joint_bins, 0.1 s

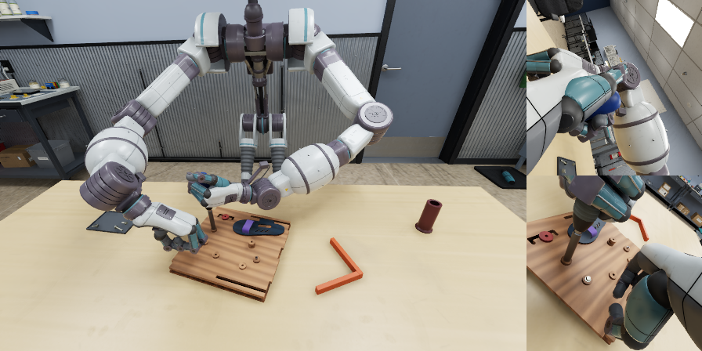R joints 80 30 -56 66 91 -75 -68, 817 -134 53, 1 -1 -100, -1 100 -1, 1, tips 24 42 133, 27 74 135, 9 54 93. L joints 79 31 -91 90 56 35 106, 683 -153 208, -24 -90 35, -97 26 0, 0, tips 86 -117 98, 31 -43 89, 8 -42 74. Torso joints 469. Base. Camera 1233 127 550, -85 -9 -52, -8 100 -3

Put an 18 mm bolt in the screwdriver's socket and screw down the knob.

128 128 128 128 128 128 128 2 128 128 128 128 128 128 128 128 128 128 128 128 128 128 128 128 0 128 128 128 128 128 128 128 128 128 128 128 128 128
